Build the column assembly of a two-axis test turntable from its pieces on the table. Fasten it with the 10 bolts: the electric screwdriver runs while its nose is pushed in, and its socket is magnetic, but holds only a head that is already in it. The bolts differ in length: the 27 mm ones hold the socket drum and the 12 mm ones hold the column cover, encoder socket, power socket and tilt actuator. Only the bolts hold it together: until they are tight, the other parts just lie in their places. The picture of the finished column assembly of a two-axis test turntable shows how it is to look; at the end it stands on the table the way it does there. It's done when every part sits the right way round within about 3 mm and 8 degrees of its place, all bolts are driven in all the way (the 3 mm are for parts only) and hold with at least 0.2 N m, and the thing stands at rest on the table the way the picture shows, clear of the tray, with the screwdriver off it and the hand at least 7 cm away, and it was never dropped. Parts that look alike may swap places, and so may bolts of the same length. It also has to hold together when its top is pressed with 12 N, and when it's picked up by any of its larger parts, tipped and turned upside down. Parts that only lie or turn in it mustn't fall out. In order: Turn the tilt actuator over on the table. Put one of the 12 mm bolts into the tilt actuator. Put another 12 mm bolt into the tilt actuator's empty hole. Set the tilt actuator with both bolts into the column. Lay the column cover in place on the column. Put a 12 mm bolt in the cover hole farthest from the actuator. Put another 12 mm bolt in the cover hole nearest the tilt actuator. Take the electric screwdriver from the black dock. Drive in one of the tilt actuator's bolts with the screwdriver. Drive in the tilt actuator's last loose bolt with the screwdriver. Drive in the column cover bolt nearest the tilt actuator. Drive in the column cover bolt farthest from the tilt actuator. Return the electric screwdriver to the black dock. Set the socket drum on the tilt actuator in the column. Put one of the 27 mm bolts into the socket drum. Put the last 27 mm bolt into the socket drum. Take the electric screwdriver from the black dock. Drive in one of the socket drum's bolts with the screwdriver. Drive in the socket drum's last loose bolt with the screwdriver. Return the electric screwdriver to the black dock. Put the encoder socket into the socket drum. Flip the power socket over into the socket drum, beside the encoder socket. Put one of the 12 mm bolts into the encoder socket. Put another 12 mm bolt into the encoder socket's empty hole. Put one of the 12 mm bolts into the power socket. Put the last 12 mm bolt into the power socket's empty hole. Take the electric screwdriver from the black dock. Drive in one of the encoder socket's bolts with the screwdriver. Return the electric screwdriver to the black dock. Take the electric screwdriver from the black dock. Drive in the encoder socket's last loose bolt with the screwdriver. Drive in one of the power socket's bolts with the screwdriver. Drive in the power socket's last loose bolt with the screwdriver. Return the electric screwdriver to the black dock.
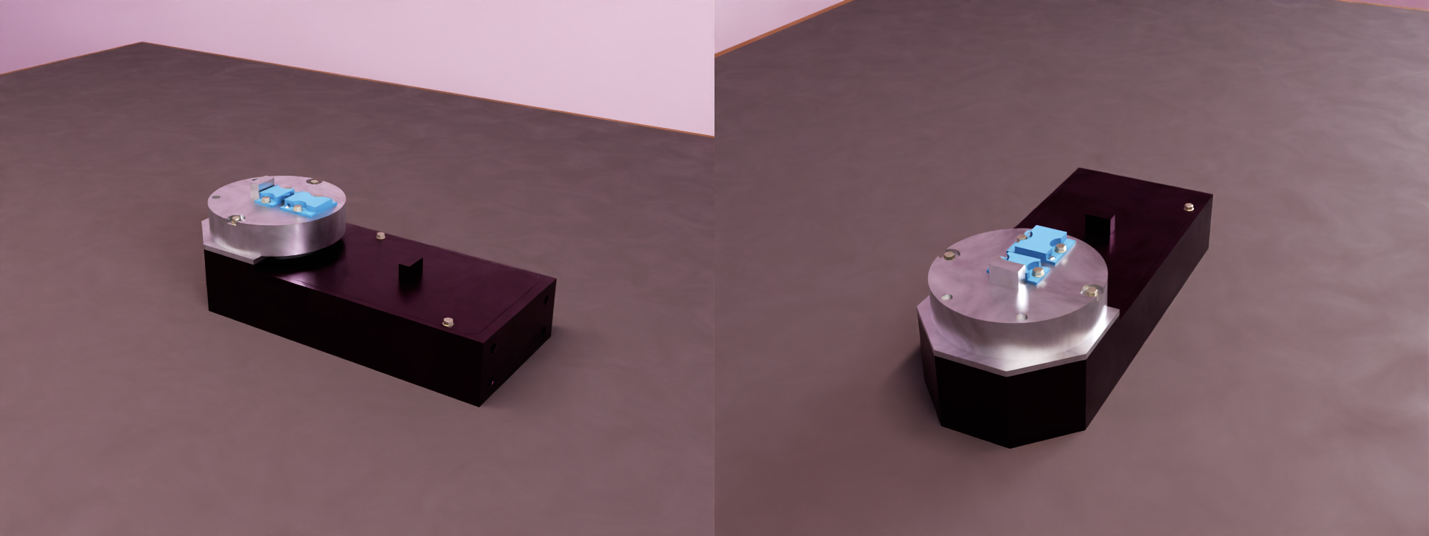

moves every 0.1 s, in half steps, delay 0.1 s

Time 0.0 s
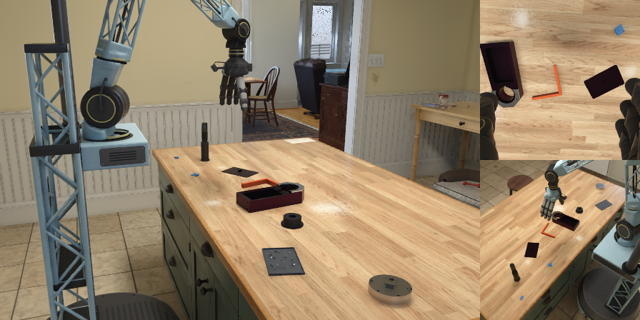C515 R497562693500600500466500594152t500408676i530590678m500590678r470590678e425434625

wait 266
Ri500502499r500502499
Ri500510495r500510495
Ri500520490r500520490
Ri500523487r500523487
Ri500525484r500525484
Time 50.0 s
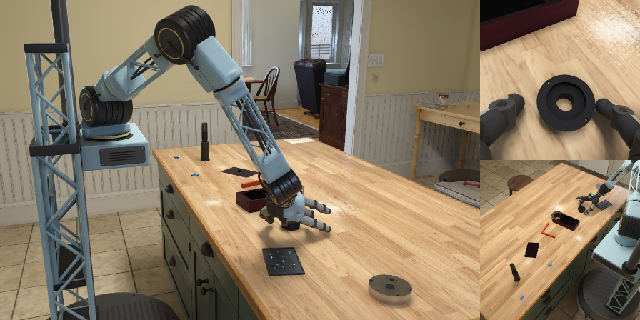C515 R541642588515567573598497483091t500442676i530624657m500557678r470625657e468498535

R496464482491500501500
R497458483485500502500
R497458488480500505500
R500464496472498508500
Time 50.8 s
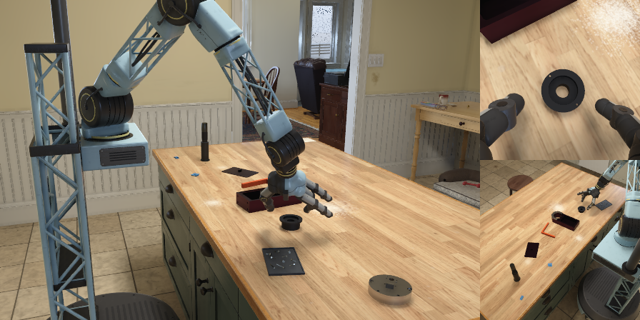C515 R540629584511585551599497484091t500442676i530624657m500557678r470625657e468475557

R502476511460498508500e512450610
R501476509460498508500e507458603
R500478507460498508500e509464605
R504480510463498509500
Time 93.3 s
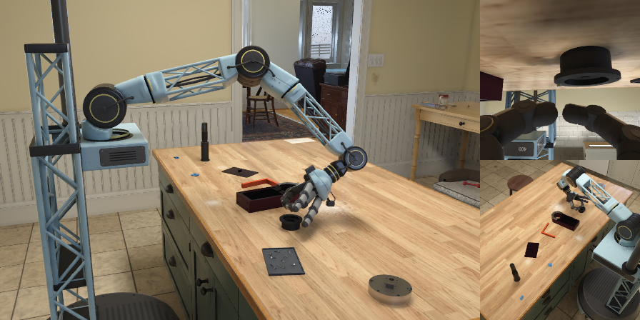C515 R539635599418552478522494403004t500485657i530624657m500513660r470625657e511524639

R498486497502496492500
R495486491503494486500
R495486489505492478500
R493490485505488471500
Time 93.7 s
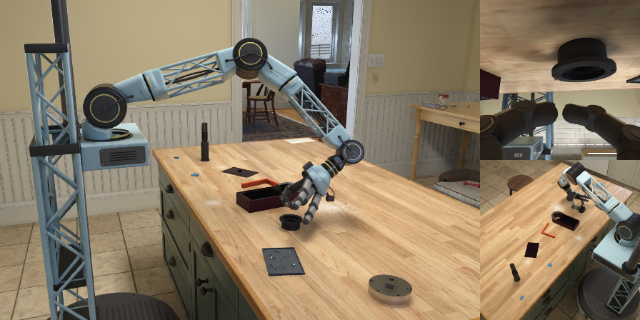C515 R538633598423559477524493403004t500485657i530624657m500513660r470625657e509518640

R494494483506486468500
R492496484507486465500
R492498479508486464500
R489498479511486465500
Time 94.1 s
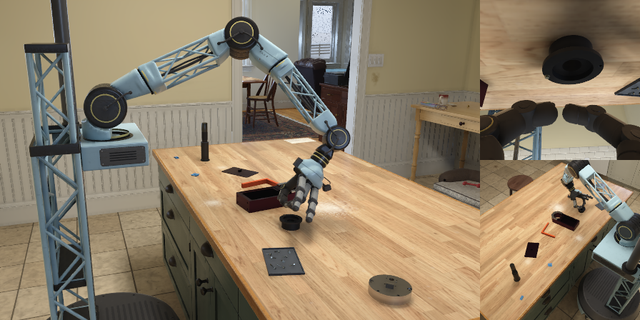C515 R537632594441576474531492405005t500485657i530624657m500513660r470625657e502501642

R492500479511486465500
R492500479511486465500
R490500480513484468500
R489500479513480471500
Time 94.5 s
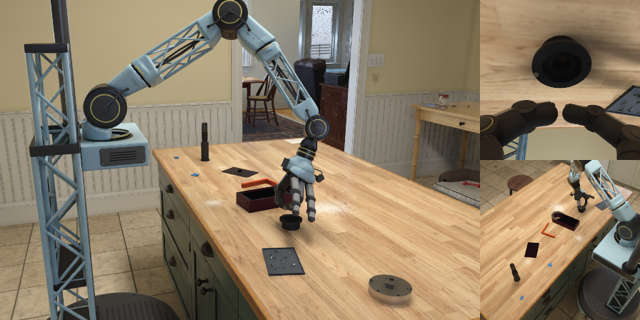C515 R536633589463590476539492408005t500485657i530624657m500513660r470625657e494485638

R490502473511472477500
R489504471512462481500
R489506467512452488500
R489506462509446492500
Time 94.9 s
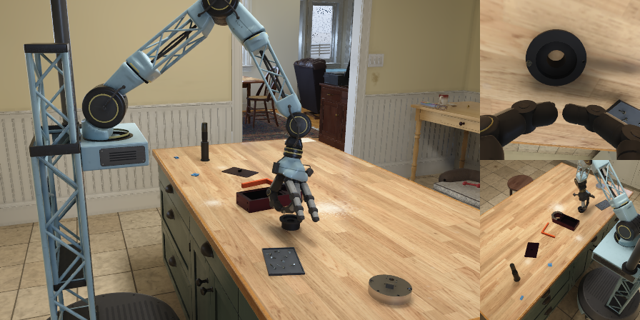C515 R534634584483596479559493419005t500485657i530624657m500513660r470625657e487474630

R489506462509442495500
R489506462510438496500
R489506460509438499500
R489508460510438501500
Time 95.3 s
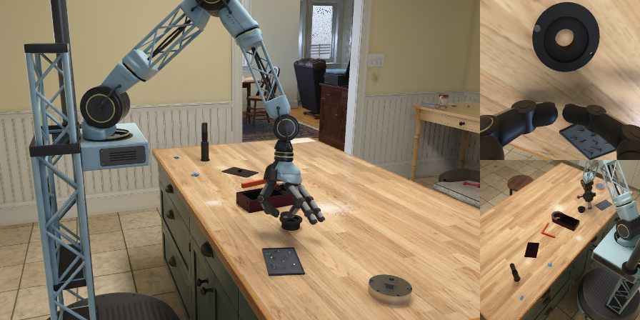C515 R532635576495598480588495452005t500485657i530624657m500513660r470625657e483468617

R489508460508438502500
R488506458508438502500
R488506458509438504500
R488508458509436504500
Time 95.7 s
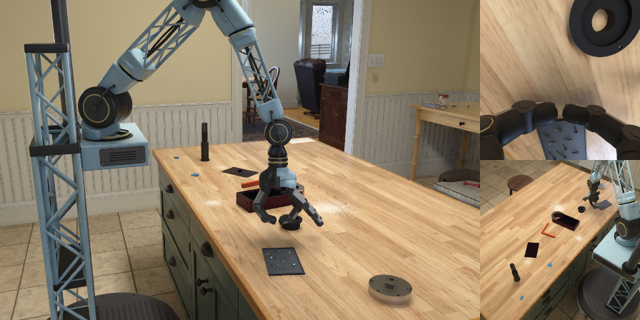C515 R530637567501599485600498496005t500485657i530624657m500513660r470625657e479466599

R490508457508436505500
R488508458508436505500
R489508455507436507500
R488508454505438509500
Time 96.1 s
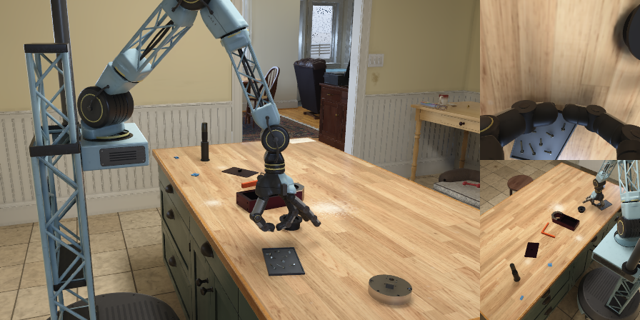C515 R528639559502600491590501543005t500485657i530624657m500513660r470625657e474467580

R487510449505438509500
R487514445504438507500
R488516442501446506500
R488520451501456506500
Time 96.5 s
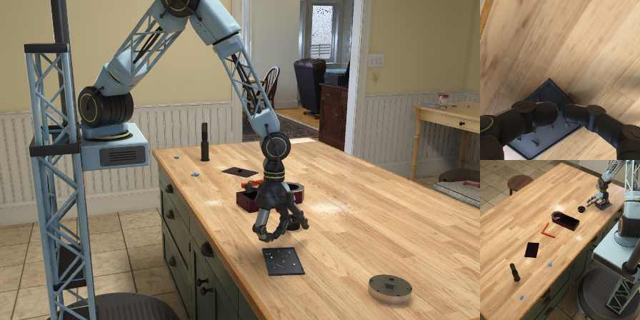C515 R525641547500600495562504579005t500485657i530624657m500513660r470625657e468472562

R494518464500470504500
R494516475501482502500
R498508489500492500500
hold
